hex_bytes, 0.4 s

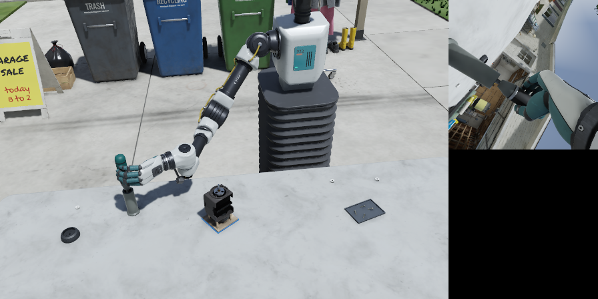R -393 809 1021, -98 0 18, -18 0 -98, 28, tips 16 23 124, 21 66 125, 4 66 125, -13 67 121, -27 64 109. Base. Camera 1750, -3 58 81, 100 6 0

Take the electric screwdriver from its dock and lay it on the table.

5157F3806800800800DDC800800800800800800800800800800800800800800800800800800
